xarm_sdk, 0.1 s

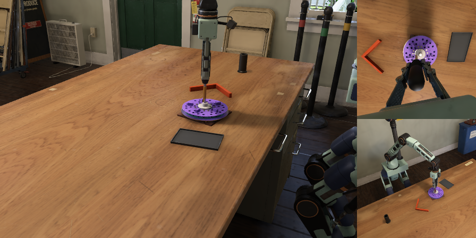R 555 248 155, 0 0 -100, -43 90 0, 32. Base. Camera 110 1312 509, 42 -81 -42, -89 -46 1
arm.set_servo_cartesian([555.4, 247.5, 154.8, 180.0, 0.3, -154.6])
arm.set_gripper_position(195)
base.move(0.0, 0.0, 0.0)

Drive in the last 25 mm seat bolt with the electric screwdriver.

arm.set_servo_cartesian([555.4, 247.5, 151.2, 180.1, 0.2, -154.6])
arm.set_gripper_position(0)
base.move(0.0, 0.2, 0.0)
